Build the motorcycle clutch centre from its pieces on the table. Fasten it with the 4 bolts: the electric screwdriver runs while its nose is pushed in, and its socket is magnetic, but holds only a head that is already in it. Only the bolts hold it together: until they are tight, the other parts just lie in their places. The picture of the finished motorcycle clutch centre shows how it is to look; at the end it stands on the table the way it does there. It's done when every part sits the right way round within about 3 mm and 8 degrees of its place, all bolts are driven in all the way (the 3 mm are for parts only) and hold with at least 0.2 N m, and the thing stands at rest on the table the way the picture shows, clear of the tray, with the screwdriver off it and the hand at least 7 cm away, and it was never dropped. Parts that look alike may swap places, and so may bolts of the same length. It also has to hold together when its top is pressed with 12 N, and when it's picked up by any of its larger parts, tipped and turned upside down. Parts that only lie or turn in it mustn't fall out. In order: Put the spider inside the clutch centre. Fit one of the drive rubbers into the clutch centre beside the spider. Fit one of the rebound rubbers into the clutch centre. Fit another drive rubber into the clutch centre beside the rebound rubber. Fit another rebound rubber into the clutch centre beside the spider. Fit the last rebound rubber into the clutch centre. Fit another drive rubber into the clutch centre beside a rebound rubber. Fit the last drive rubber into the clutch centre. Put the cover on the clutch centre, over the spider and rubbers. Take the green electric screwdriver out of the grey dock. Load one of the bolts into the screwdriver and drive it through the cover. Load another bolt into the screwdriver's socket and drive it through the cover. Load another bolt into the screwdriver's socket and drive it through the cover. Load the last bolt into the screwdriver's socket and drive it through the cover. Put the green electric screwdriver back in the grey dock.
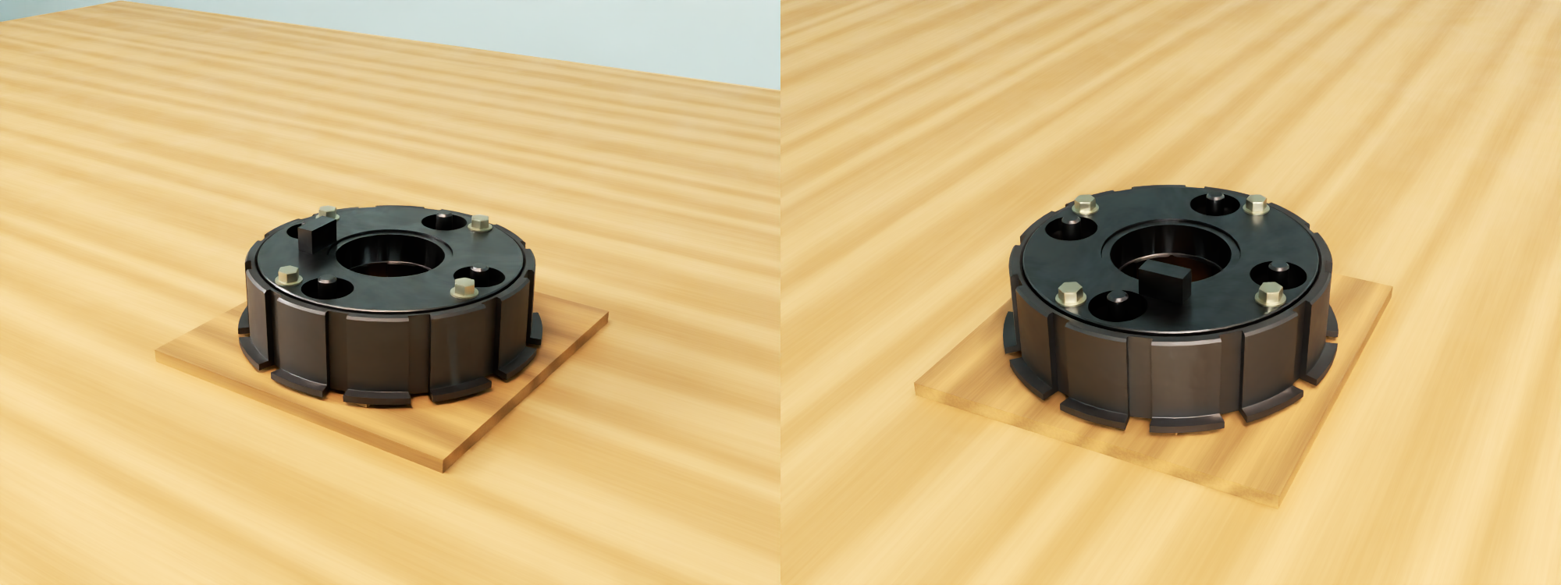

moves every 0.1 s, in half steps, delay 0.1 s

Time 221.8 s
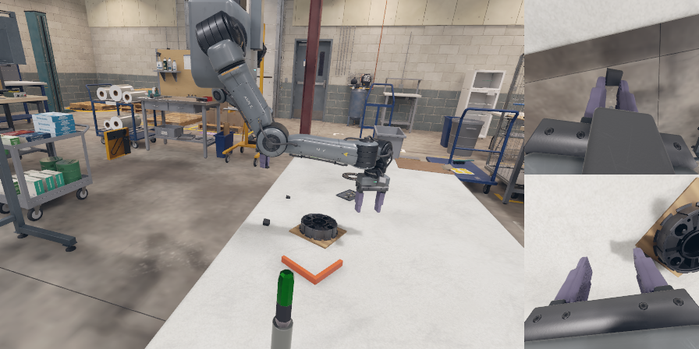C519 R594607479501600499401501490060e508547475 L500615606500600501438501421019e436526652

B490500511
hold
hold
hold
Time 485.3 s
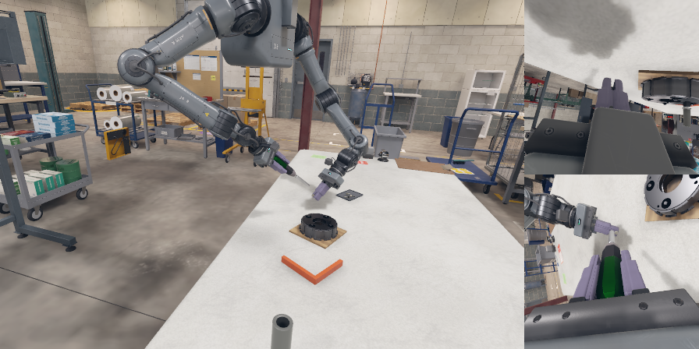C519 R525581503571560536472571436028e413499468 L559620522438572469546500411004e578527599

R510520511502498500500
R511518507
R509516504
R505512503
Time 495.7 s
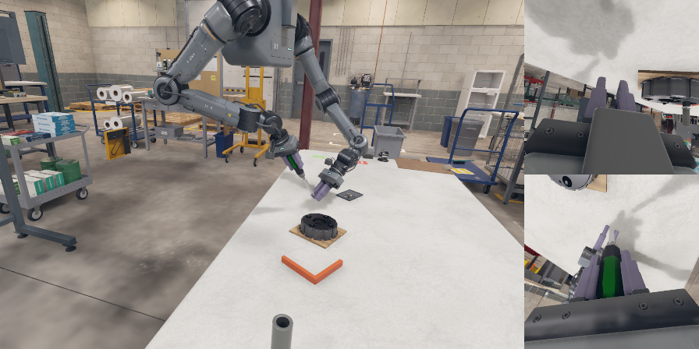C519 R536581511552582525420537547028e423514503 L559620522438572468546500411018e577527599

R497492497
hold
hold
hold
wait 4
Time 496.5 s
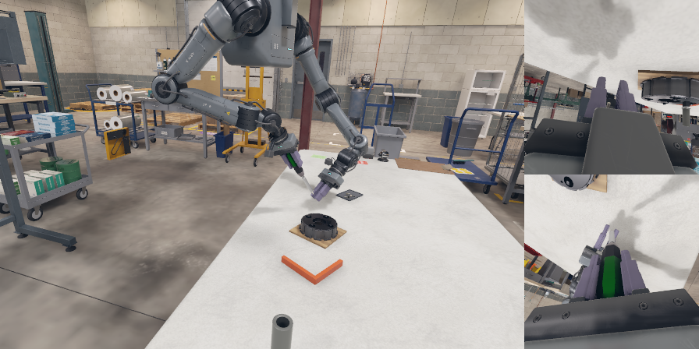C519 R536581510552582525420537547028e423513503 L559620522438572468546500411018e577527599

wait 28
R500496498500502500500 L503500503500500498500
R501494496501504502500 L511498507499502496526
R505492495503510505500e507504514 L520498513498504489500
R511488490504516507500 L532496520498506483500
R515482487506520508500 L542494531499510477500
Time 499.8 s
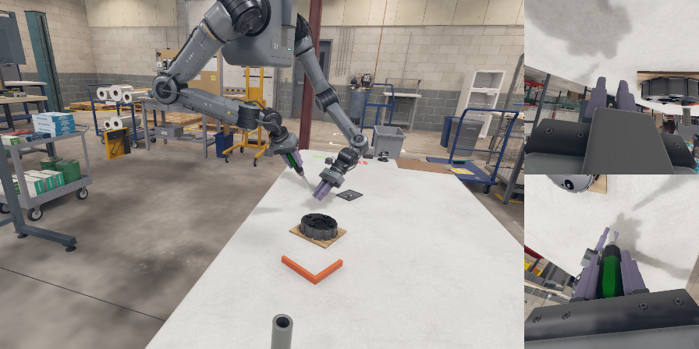C519 R537579509551583523422534552028e424514506 L562620524442575469544497410018e579526603

R519478480508526510500 L555492536498512473500
R520478476509530513500 L563490540497514468500
R520478476509532514500e533516535 L565492544500516467500
R520478476507532514500 L565492544500516467500
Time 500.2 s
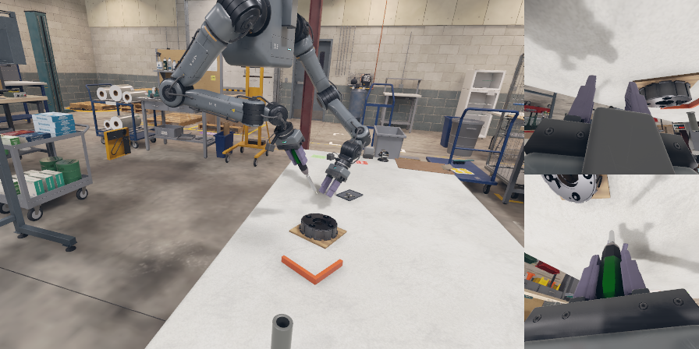C519 R540575505548586518432523569028e430518511 L574618532457586473533487407044e583522614

R520480478507532512500 L570490543500516467500
R518482477507534512500 L569490547502516467500e523472540
R518482477507534512500 L567490545503518470500
R518486477506532510500 L566490542505518470500
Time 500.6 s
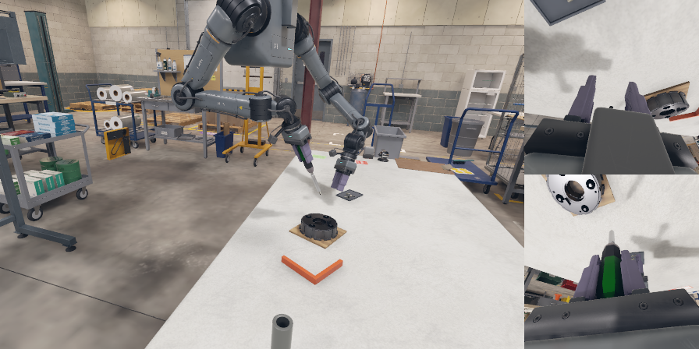C519 R544571500542590512450513585028e437520517 L589616543476594478517482403044e587516623

R515490479506532510500 L564488540505518468500
R514492477506534510500 L563490540507518469500
R515492479506534508500 L564492542507516471500
R515492479504532507500 L559496537506516475500
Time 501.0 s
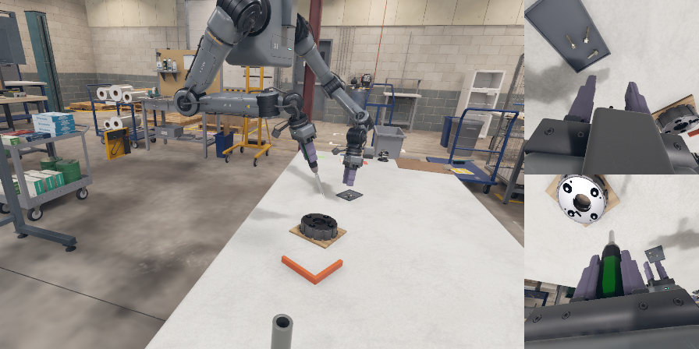C519 R547569496538592507469506595028e439524509 L602614551493598484501484401044e589513628

R513494480504534509500 L548502532507514479500
R514494477504534509500 L534512522506510483500
R513492479504534507500 L521522515505506489500
R512492482505536505500 L512524511501502494500
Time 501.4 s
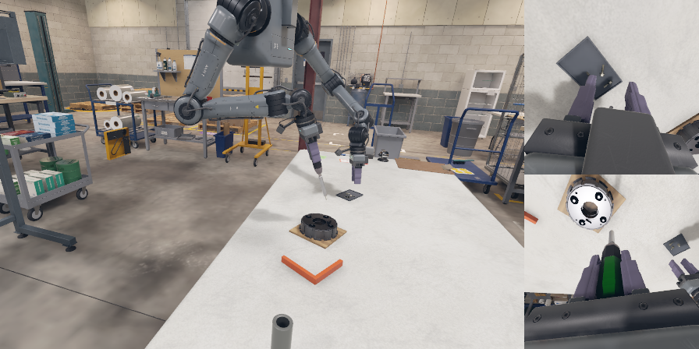C519 R551568490532595500497501600028e445530492 L613615558509599488488489401044e590510631

R513492480503536505500 L503524503
R513490480504534507500 L498520500500500498500
R511490480504534507500 L498512500e503500495
R510492482503534505500 L500504500500500500500
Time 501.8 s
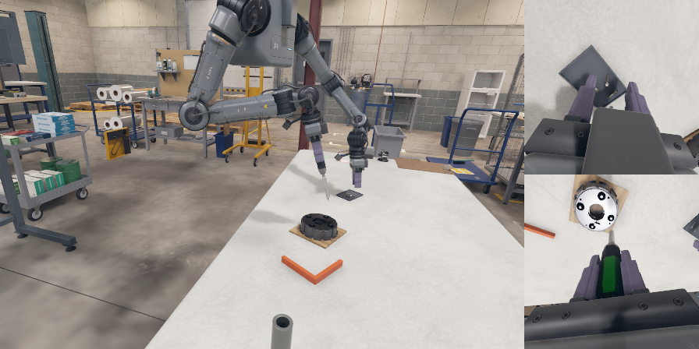C519 R553566487527596496521498598028e449532484 L614620559511599489488490401044e589511631

R511494480501534504500 L502502500
R509498480501534504500
R510500484501536504500
R509502481501536502500
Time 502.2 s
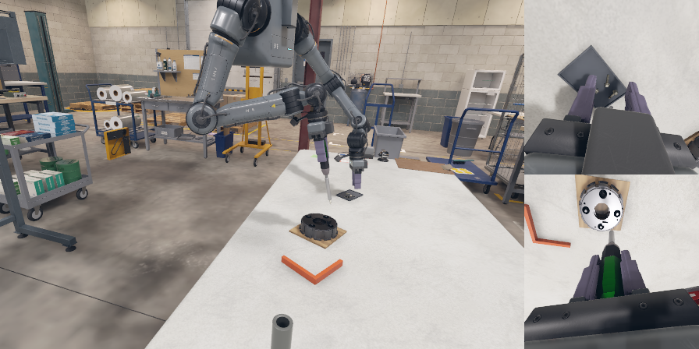C519 R556566483522597491546498589028e456534477 L614620559511599489488490401044e590511630

R509504481501534502500
R506506483501534502500
R506506483500536502500
R506508483500536502500
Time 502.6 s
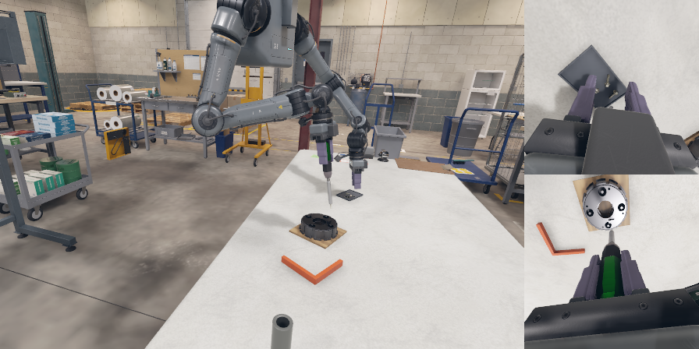C519 R557567479516598487568498573028e461534472 L614620559511599489488490401044e590511630

R506508483500534502500
R505512487500530502500
R504514491500524502500
R504518493500516502500
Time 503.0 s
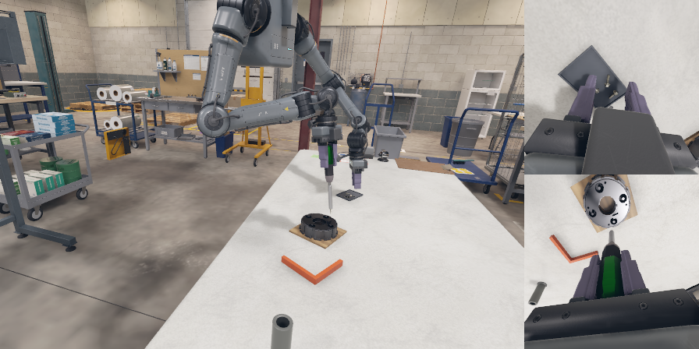C519 R559570475510598483586500551028e466534467 L614620559511599489488490401044e590511630

R503520497498508500500
R500522498498504500500
R499524498500502500500
R500522500
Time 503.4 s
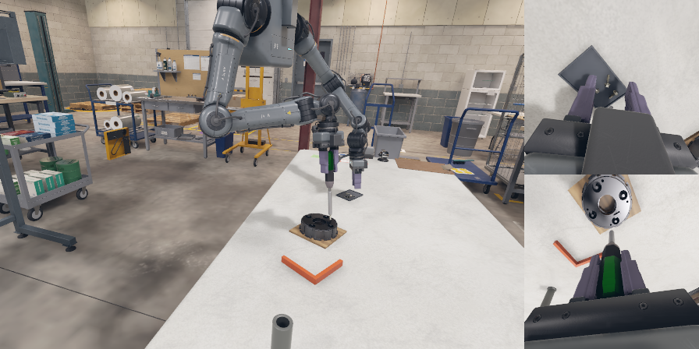C519 R559575475508598481589501545028e466534466 L614620559511599489488490401044e590511630

R500516502
R500510500
R500506498
hold
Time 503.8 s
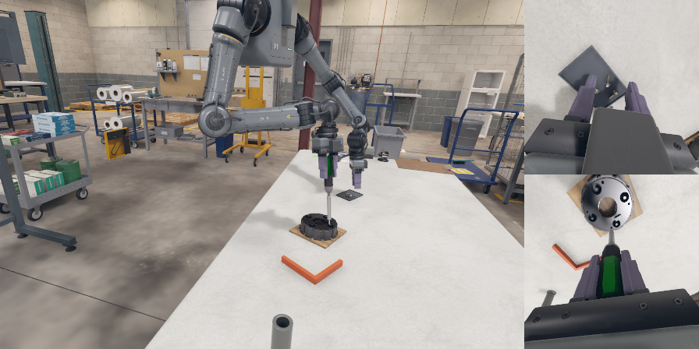C519 R559578475508598482589501545028e466534467 L614620559511599489488490401044e590511630

hold
R500498500
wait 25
R500500500
R500502500
R498506500
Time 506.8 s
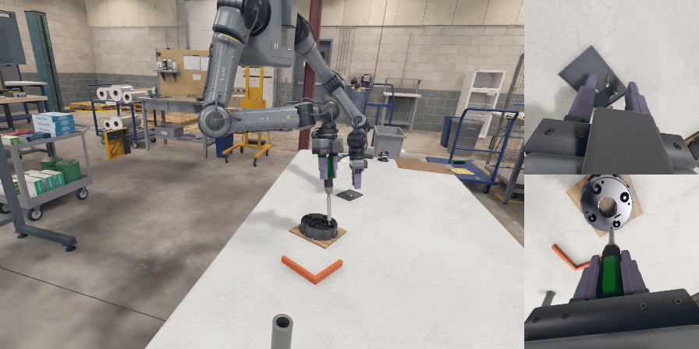C519 R559579475508598482589501545028e466534467 L614620559511599489488490401044e590511630

R498508500
R500508498
R500506498
R500504500
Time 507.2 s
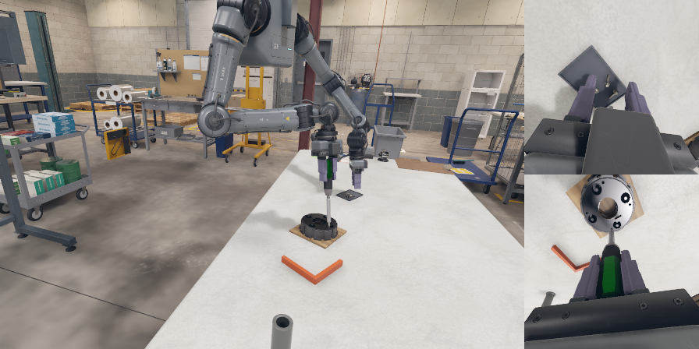C519 R559581474508598482589501545028e465534467 L614620559511599489488490401044e590511630

R500504502
R500504502
hold
R500500502
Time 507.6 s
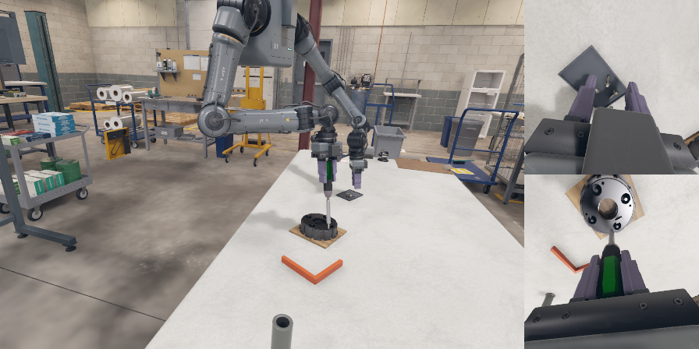C519 R559582475508598482589501545028e465534467 L614620559511599489488490401044e590511630

R499500504
R497500503
R497500503
R497500503502500500500
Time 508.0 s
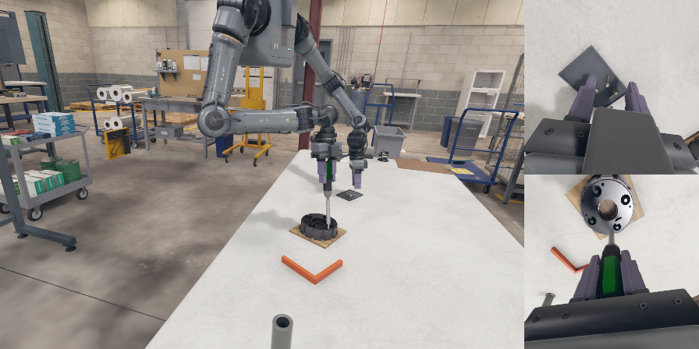C519 R559582475508598481589501545028e465534466 L614620559511599489488490401044e590511630

R499498504504500501500
R502498500505500503500
R505498495509500504500
R507498489511500505500
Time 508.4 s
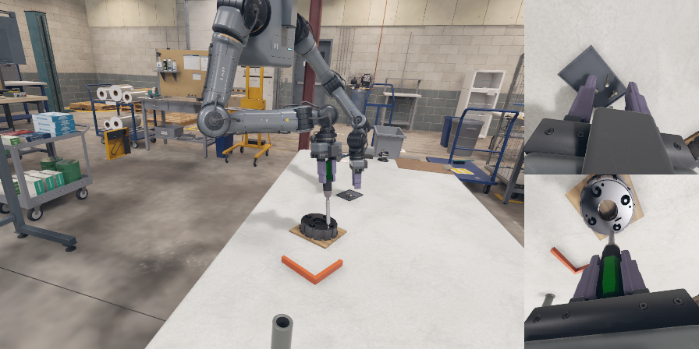C519 R559582475508598483589501546028e465535471 L614620559511599489488490401044e590511630

R507500487511500507500
R508500483513500507500
R508498485513500507500
R508498485511500505500
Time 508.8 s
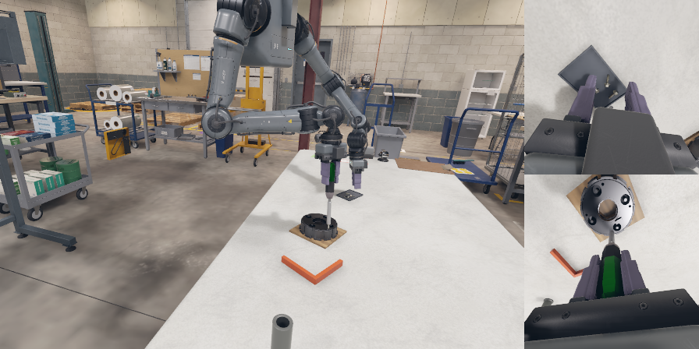C519 R561582471503600492589501545028e469537481 L614620559511599489488490401044e590511630

R507498487511500505500
R509498488509500504500
R507498489507500506500
R504498493505500503500
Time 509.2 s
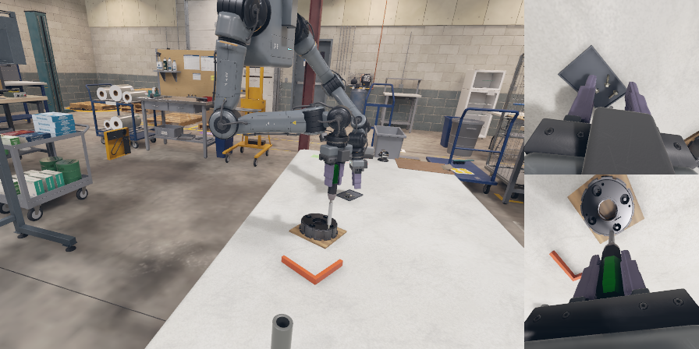C519 R562582469500600498589501546028e473538486 L614620559511599489488490401044e590511630

R503498497
hold
hold
hold
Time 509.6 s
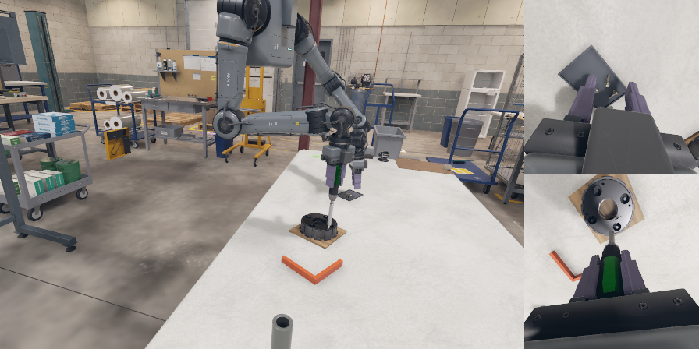C519 R563582467499600500589501546028e476538488 L614620559511599489488490401044e590511630

hold
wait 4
R500500500
hold
R500500500
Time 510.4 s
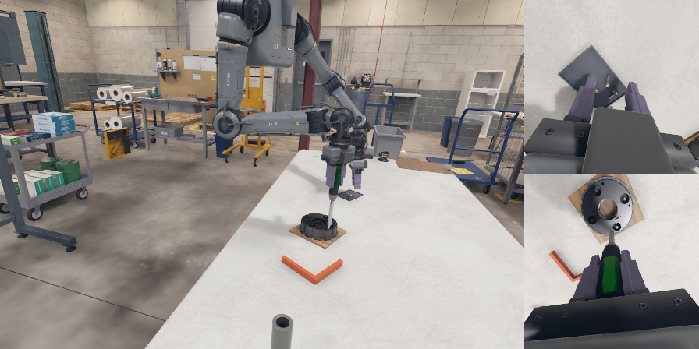C519 R563582467499600500589501546028e476538488 L614620559511599489488490401044e590511630

R500502500
R500504500
R500506500
R500504498
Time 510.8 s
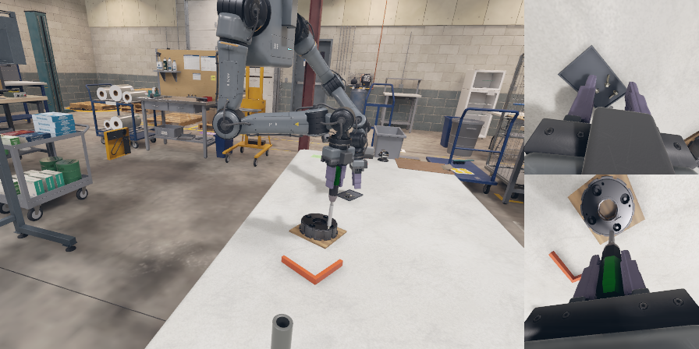C519 R563583467499600500589501546028e475538488 L614620559511599489488490401044e590511630

R500502498
hold
R500500500
R500502500
hold
R500504500
hold
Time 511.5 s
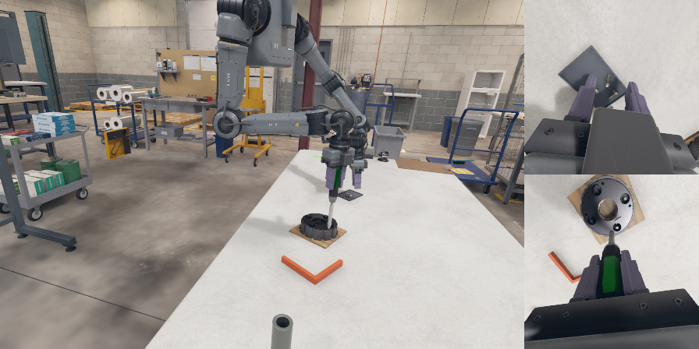C519 R563584467499600500589501546028e476538488 L614620559511599489488490401044e590511630

hold
R500504500
R500506500
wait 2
R498506500
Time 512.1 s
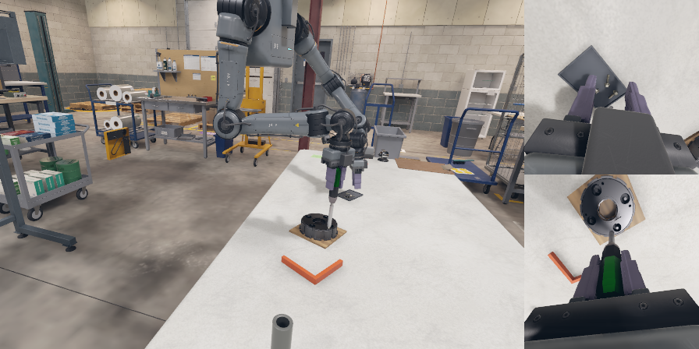C519 R563584467499600500589501546028e476538488 L614620559511599489488490401044e590511630

hold
hold
R498506500
R500508500
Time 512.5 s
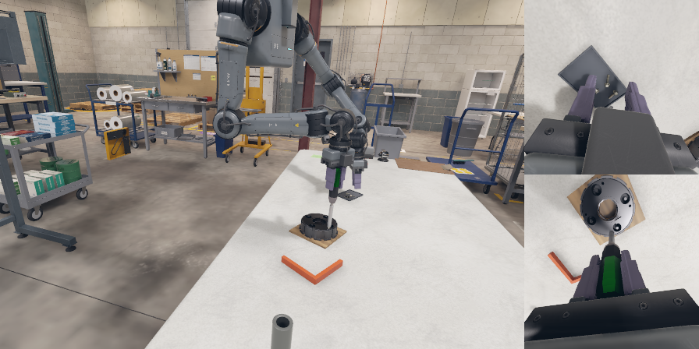C519 R563584467499600501589501546028e475538488 L614620559511599489488490401044e590511630

hold
R500508500
hold
R498508500
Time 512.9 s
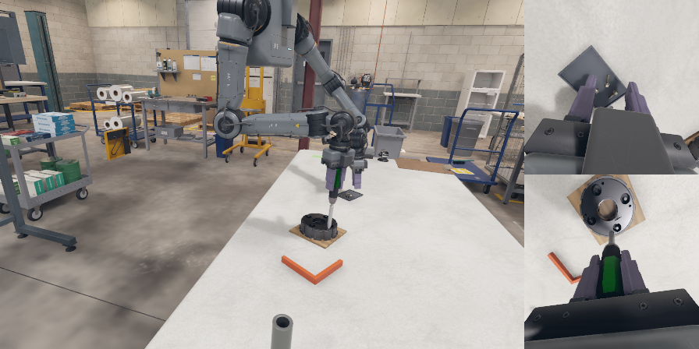C519 R563585467498600501589501546028e476538488 L614620559511599489488490401044e590511630

R498508500
hold
R500510500
hold
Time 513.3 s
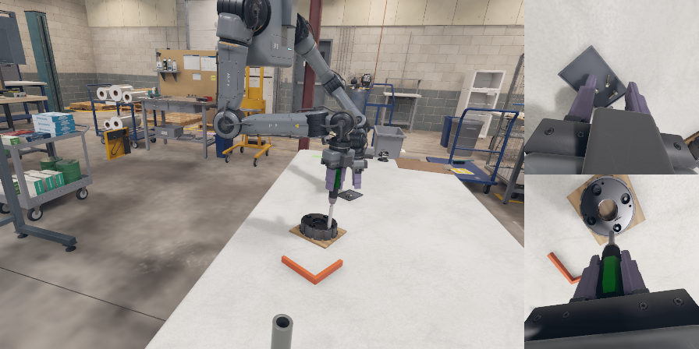C519 R563585467499600501589501546028e476538489 L614620559511599489488490401044e590511630

hold
R498508501
hold
R498510500
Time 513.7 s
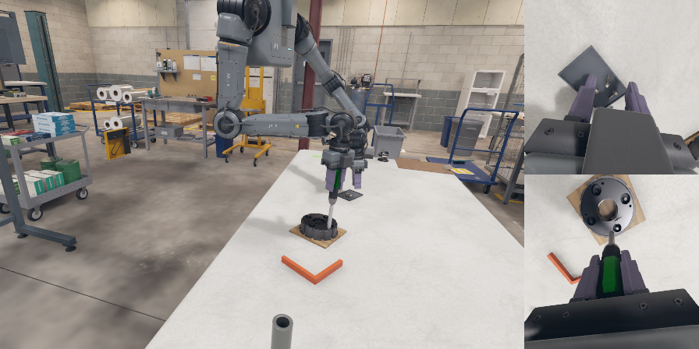C519 R563585467499600500589501546028e475538488 L614620559511599489488490401044e590511630

R500510500
hold
hold
R498508500
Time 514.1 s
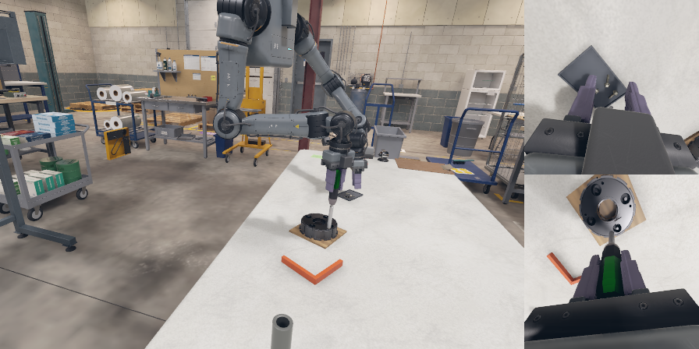C519 R563586467498600501589501546028e476538488 L614620559511599489488490401044e590511630

hold
hold
hold
hold
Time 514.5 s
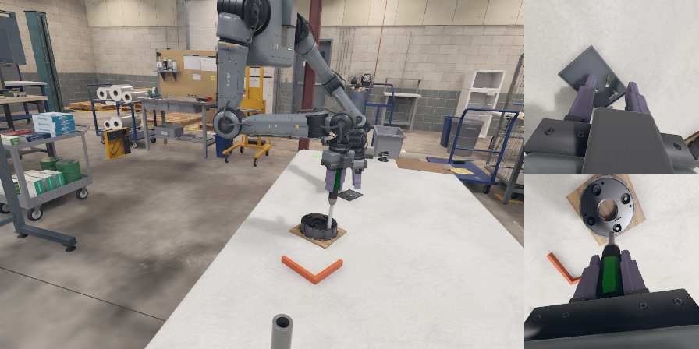C519 R563586467499600501589501546028e476538489 L614620559511599489488490401044e590511630

hold
hold
hold
hold
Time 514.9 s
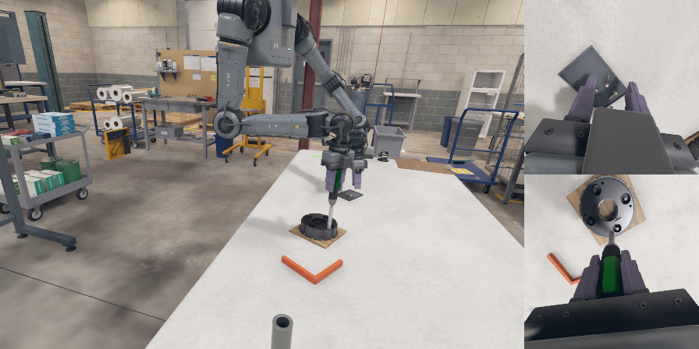C519 R563586467499600501589501546028e476538489 L614620559511599489488490401044e590511630

hold
hold
hold
hold
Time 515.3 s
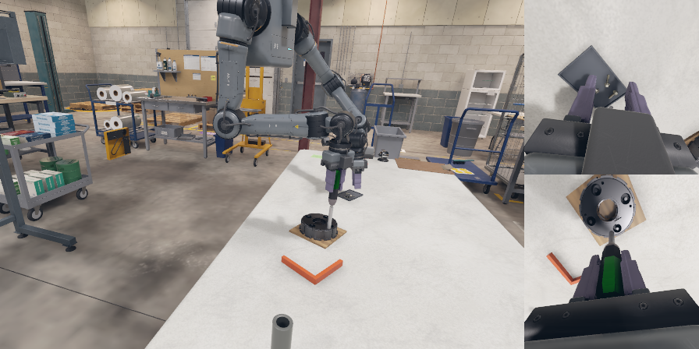C519 R563586467499600501589501546028e475538489 L614620559511599489488490401044e590511630

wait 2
R500504500
R500500500
R500494500
R500488500
R500478500
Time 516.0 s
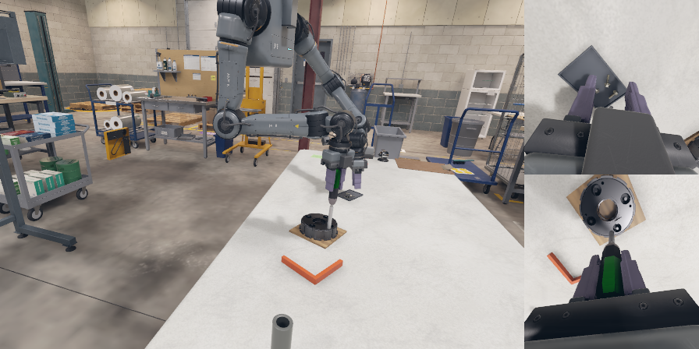C519 R563585467499600500589501546028e475538488 L614620559511599489488490401044e590511630

R500466500
R500460500
R500462500
R502466499
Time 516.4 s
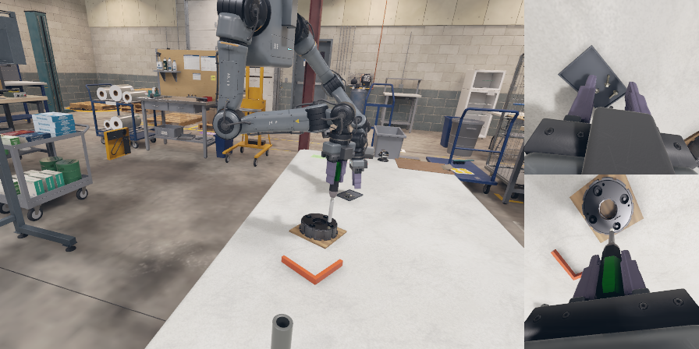C519 R563577467499600500589501546028e476538487 L614620559511599489488490401044e590511630

R502474499
R500484498
R500492500
hold
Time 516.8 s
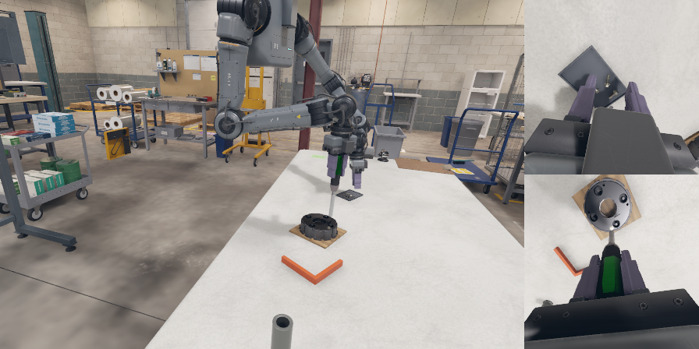C519 R563573467499600500589501546028e477538486 L614620559511599489488490401044e590511630

hold
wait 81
L500504498
L500508498500498500465
L500514500
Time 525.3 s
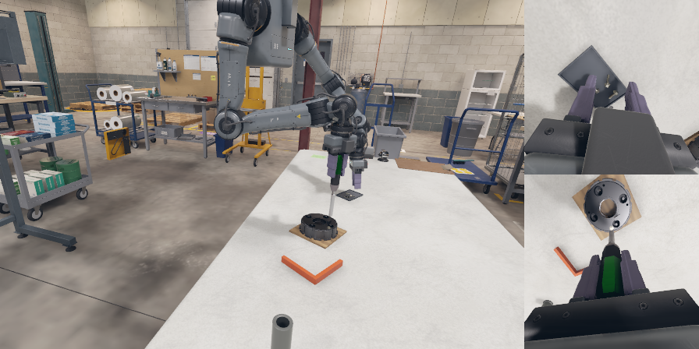C519 R563573467499600500589501546028e477538486 L614621559511599489488490401044e590511630

L500518500
L502522500500498500500
L502522500
L500522500
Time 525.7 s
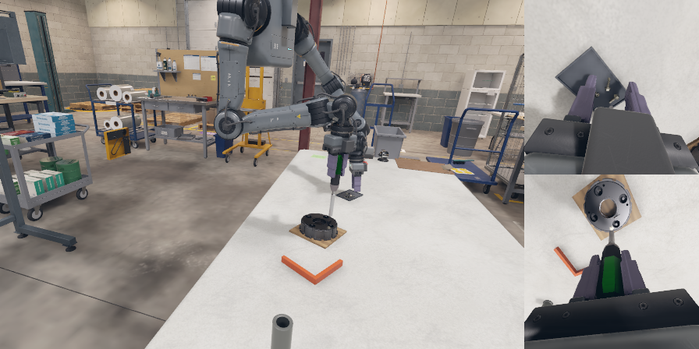C519 R563573467499600500589501546028e477538486 L614625559511599489489490401044e589513628

L500520500
L500520500
L500518498
L499514498
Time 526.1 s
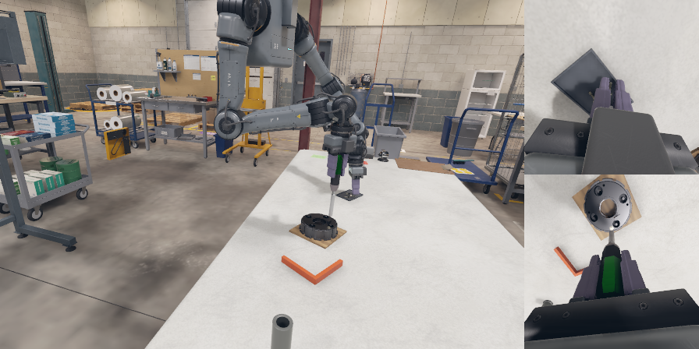C519 R563573467499600500589501546028e477538486 L614630559511599489489490401009e588515625

L500512500
L500512500
L500508500
L500506500
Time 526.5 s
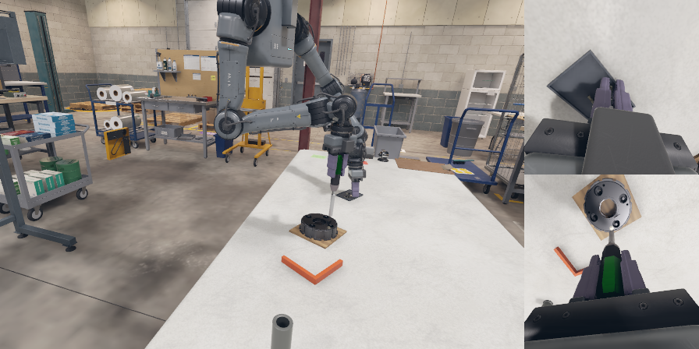C519 R563573467499600500589501546028e477538486 L614632559511599489489490401008e587516624

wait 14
L500502500
L500502500500498500492
hold
hold
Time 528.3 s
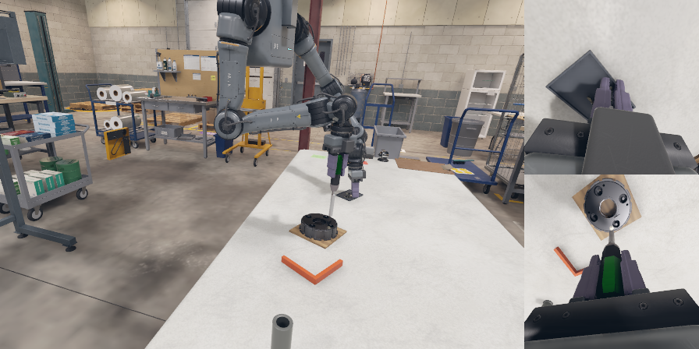C519 R563573467499600500589501546028e477538486 L614632559511599489490490401009e587516624

hold
hold
hold
L500500498
